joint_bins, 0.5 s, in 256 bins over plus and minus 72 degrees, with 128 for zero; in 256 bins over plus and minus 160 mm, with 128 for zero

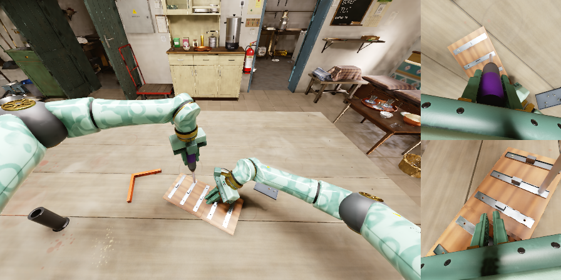R joints 57 27 -77 87 -103 65 -83, 413 14 784, -22 68 -70, 95 32 0, 9. L joints 99 24 -98 94 -120 99 -114, 493 82 934, 0 -1 -100, 43 -90 0, 33. Torso joints 302. Base. Camera 162 2 1343, 73 2 -68, 2 -100 0

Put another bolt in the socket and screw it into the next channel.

128 128 128 128 128 128 128 22 127 128 128 128 127 127 128 54 128 128 128 128
